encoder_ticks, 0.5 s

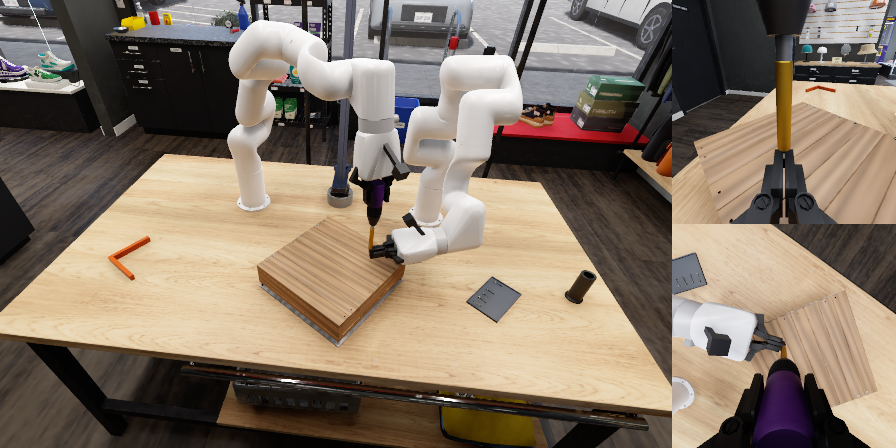R joints 77 18 -34 80 8 74 11, 451 120 348, 16 10 -98, 54 -84 0, 36. L joints 2 10 -9 149 96 83 -159, 444 143 159, 26 -96 -11, -97 -26 0, 2. Camera 1147 87 807, -78 -7 -63, -11 99 3
2925,2252,1665,2963,2135,2894,2178,36,2070,2163,1947,3743,3143,2989,238,2

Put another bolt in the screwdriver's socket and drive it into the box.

2929,2249,1664,2965,2129,2889,2181,0,2067,2162,1944,3745,3137,2992,236,16
